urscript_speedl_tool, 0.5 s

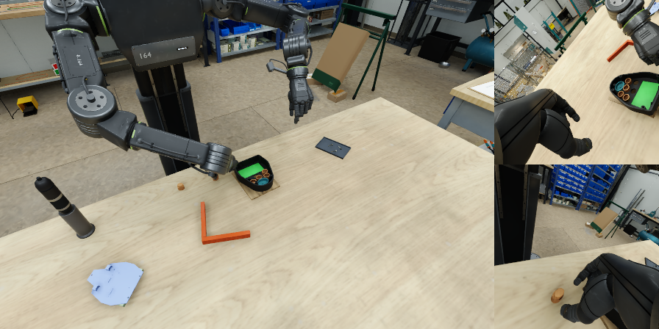R -99 572 555, -27 96 13, 41 -1 91, 21, tips 13 16 105, 13 62 105, 6 37 62, -9 33 55, -18 32 50. L 145 435 667, 0 100 1, -16 -1 99, 18, tips 13 -18 104, 12 -61 105, 5 -37 62, -8 -34 56, -18 -33 50. Base. Camera 617, -1 70 72, 100 1 0

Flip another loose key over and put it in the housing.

speedl(in_tool([0.010, 0.000, -0.006, 0.02, -0.29, 0.12]), a=5) # right
rq_move(189) # right
set_thumb([0.000, 0.000, 0.000]) # right
set_index([0.000, 0.000, 0.000]) # right
set_middle([0.000, 0.000, 0.000]) # right
set_ring([0.000, 0.000, 0.000]) # right
set_little([0.000, 0.000, 0.000]) # right
speedl(in_tool([0.000, 0.000, 0.000, 0.00, 0.00, 0.00]), a=5) # left
rq_move(199) # left
set_thumb([0.000, 0.000, 0.000]) # left
set_index([0.000, 0.000, 0.000]) # left
set_middle([0.000, 0.000, 0.000]) # left
set_ring([0.000, 0.000, 0.000]) # left
set_little([0.000, 0.000, 0.000]) # left
set_base([0.000, 0.000, 0.000])
